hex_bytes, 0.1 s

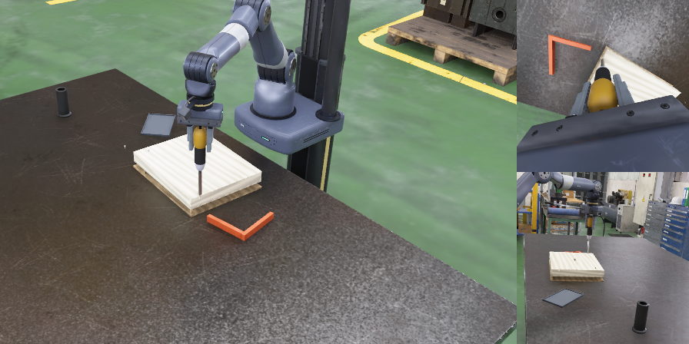R -107 846 1448, 0 100 0, -100 0 9, 36. Base. Camera 1062, 3 54 84, 100 -5 0

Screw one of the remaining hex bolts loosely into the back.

800800800800800800FFF800800800
